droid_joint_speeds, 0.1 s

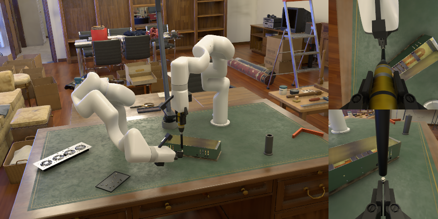R joints -41 55 52 113 36 55 -131, 508 -84 75, -27 91 -31, 96 28 0, 2. L joints 29 24 16 81 -7 76 -33, 501 -63 263, 0 0 -100, -98 -19 0, 33. Camera 1867 -446 856, -91 20 -36, 24 97 -5

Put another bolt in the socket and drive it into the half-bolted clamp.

[0.00, 0.00, 0.00, 0.00, 0.00, 0.00, 0.00, 1.00, -0.03, -0.03, 0.00, 0.16, 0.01, -0.13, -0.02, 1.00]
